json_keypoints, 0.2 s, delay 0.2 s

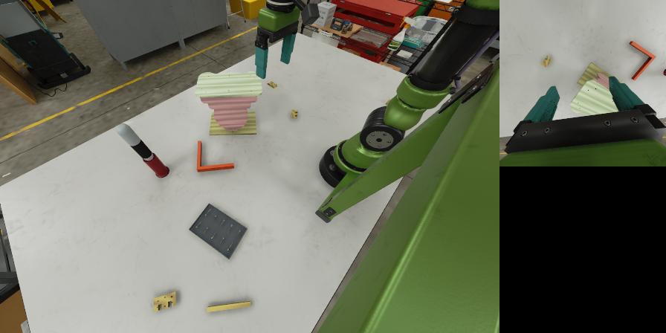R 324 61 1036, 0 0 -100, 0 100 0, 94. Camera 28 452 1291, 36 -36 -86, -71 -71 0
{"arm": {"points": [323.9, 61.5, 1155.6, 324.0, 4.1, 1035.8, 324.1, 118.1, 1035.4]}}

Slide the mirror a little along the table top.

{"arm": {"points": [326.7, 52.4, 1155.5, 327.5, 18.8, 1034.6, 327.5, 92.8, 1036.6]}}
